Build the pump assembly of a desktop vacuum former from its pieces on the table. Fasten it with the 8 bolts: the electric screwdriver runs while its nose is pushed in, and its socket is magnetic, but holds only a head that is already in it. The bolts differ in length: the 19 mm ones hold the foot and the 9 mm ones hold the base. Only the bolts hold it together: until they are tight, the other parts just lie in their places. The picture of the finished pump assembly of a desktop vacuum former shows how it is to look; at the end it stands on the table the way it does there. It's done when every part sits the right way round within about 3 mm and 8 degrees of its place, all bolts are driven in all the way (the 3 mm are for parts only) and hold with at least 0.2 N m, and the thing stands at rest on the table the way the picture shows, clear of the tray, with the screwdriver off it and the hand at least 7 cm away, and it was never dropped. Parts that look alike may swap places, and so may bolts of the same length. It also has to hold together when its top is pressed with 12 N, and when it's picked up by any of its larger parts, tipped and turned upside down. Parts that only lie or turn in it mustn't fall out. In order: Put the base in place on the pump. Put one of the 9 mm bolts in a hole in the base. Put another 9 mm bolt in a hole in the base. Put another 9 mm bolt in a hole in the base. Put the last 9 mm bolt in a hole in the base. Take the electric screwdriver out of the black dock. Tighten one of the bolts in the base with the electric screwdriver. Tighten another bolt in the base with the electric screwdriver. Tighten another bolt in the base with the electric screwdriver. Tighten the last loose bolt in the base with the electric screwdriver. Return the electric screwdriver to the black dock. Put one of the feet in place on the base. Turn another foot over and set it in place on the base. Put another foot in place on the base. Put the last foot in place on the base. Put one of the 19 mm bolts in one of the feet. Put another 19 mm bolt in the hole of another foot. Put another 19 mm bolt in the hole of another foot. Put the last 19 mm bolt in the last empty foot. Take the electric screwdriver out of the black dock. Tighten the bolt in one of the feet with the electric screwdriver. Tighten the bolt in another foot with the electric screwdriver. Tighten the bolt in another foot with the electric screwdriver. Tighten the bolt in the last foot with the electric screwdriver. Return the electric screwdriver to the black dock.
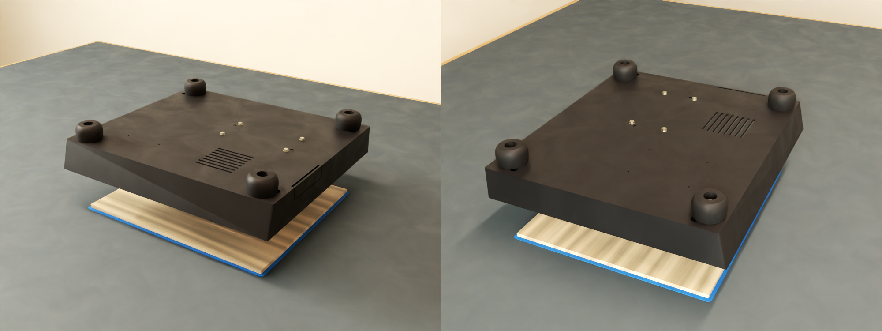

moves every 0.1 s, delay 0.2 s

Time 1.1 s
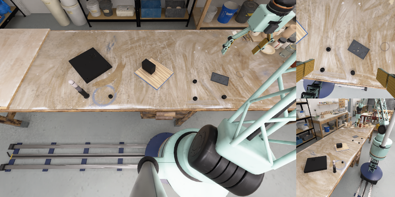C565 R638631385500600500600500500176e598457319 E500565

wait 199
B500506507
B500517519
B500530534
B501543548
B503552558
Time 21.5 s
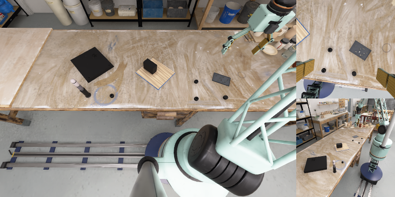C565 R638631385499600501600501500176e598458319 E500565

B505558565
B508561569
B511561569
B514557566
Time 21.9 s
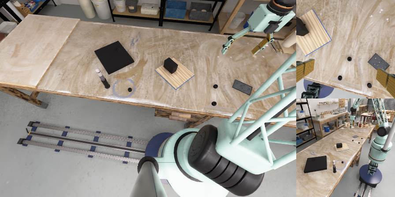C565 R638631385500600500600500500176e598457319 E500565

B515550559
B513540549
B511529536
B508516521
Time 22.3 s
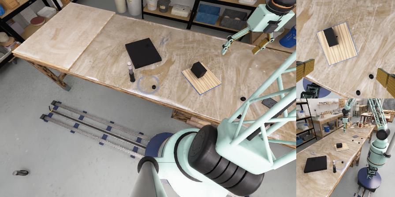C565 R639631385501600499600499500176e598457319 E500565

hold
hold
hold
hold
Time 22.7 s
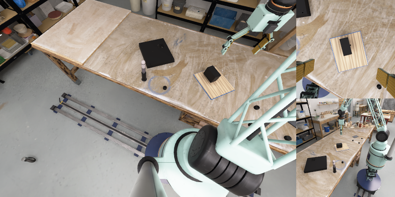C565 R639631385502600499600498500176e597457319 E500565

hold
hold
hold
hold
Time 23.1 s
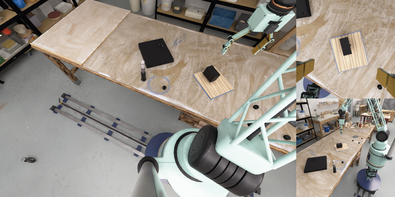C565 R638631385500600500600500500176e598457319 E500565

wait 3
R500503500
R500510500e500510500
R500519501e500520499
R500526500e499527499
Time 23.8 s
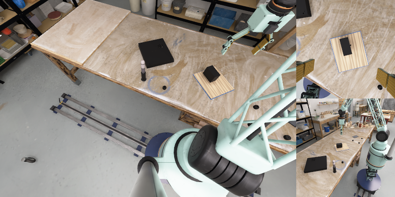C565 R638632385500600500600500500176e598457319 E500565

R500527500e499528499
R500526500e499527498
R500521500e498524497
R500514500e498517497
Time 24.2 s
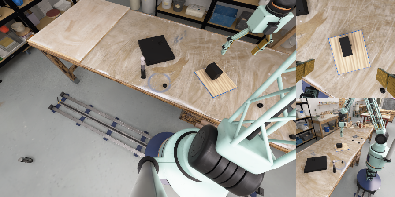C565 R638632385500600500600500500176e598457320 E500565

hold
hold
hold
hold
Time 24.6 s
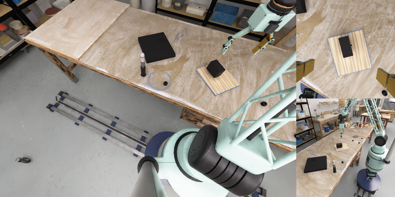C565 R638631385500600500600500500176e598457319 E500565

hold
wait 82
R500499500
R500492500
R498487503500498500484
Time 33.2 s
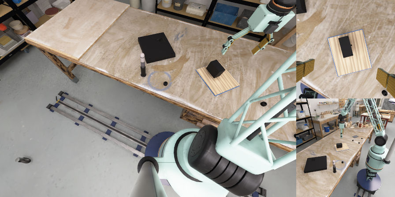C565 R638631385500600500600500500176e598457319 E500565

R489491514500492500500
R479502528500485500500
R471514536499479500500
R468521538500477500500
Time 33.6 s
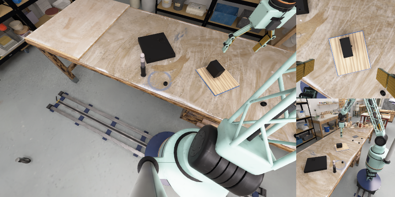C565 R637627388500600501600500505176e596456319 E500565

R467525539501477500500
R466525540502477501500
R466525539502477501500
R467524538502477501500
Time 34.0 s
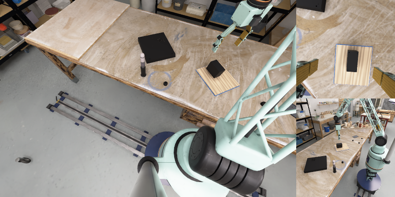C565 R624635403501600499593500536160e591463332 E500565

R467524536502477501500
R467524537502477501500
R467524538502477501500
R468525539502477501500
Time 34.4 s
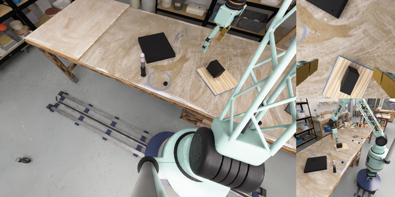C565 R610645419501600499576500565160e585472346 E500565

R469525539502477501500
R469526539502477501500
R468525540503477501500
R467525541503477501500
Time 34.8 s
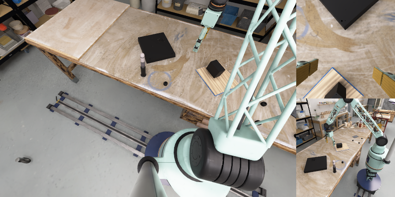C565 R597655435501600498550501587160e579483360 E500565

R466523540503477501500
R466523539502477501500
R467522538502477501500
R467523538502477501500
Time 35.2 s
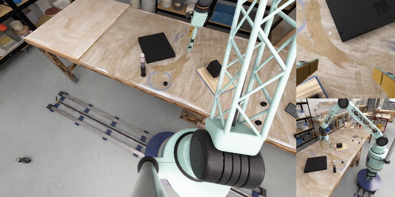C565 R583666452500600498518501598160e571495373 E500565

R470523535503478501500
R473523531503480501500
R479522524503486501500
R485522518503492501500
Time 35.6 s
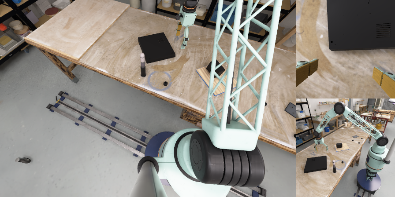C565 R569675467500600498484502599160e563509383 E500565

R493519510
R499516504502499501500
R501508500
hold
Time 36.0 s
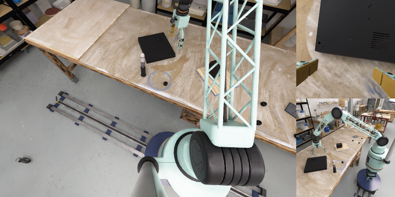C565 R562684475500600499470501595160e559519389 E500565

hold
R500500500
hold
hold
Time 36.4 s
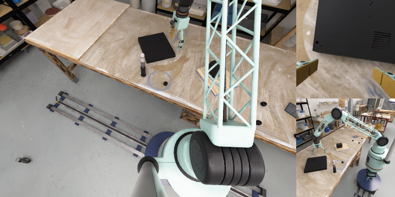C565 R563686475500600500470500595160e559520390 E500565

hold
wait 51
R500504501
R500509501
R500516502500501500500
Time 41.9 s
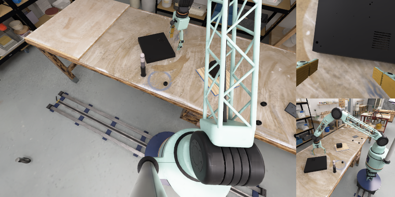C565 R563686475499600500470500595160e559520390 E500565

R500520502
R499521502
R498518501
R495511500
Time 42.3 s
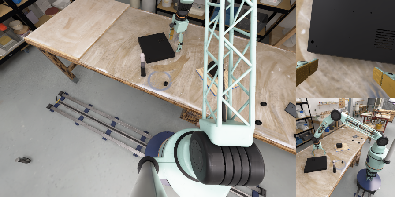C565 R563693476499600500471500596160e559525392 E500565

R492504498501501499500
R489501496
R487500495
R482499494
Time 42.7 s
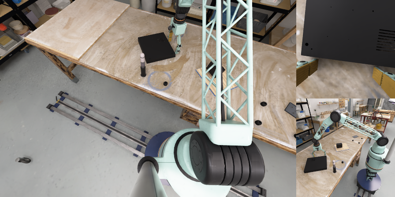C565 R560697475500600500472500596160e558528394 E500565

R476500490
R471500487
R468501485
R467501484499499501500
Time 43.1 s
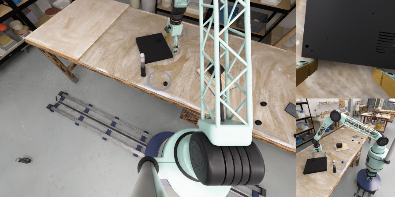C565 R552697473501600501472499596161e553525393 E500565

R467501484
R467501485
R466501485
R467502485
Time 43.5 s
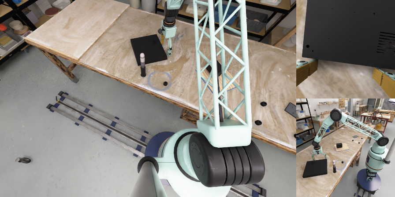C565 R540697467501600502473498596160e545522390 E500565

R468502485
R468502485
R466502485
R467502485
